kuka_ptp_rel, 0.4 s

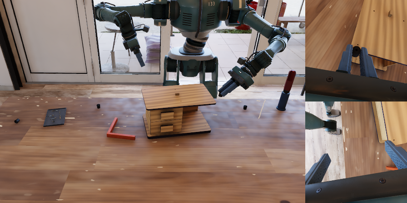R joints 93 75 -87 107 -67 87 -68, 399 -305 277, -6 37 -93, 98 18 0, 110. L joints 73 33 -77 71 -68 51 -51, 604 60 213, 21 -74 -64, -96 -27 0, 16. Torso joints 421. Base. Camera 1563 -218 753, -85 -2 -53, -3 100 0

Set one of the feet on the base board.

L: PTP_REL {A1 -0.60, A2 -0.22, A3 -0.39, A4 -0.19, A5 -0.46, A6 -0.60, A7 -0.14}
L: GRIP(0.3)
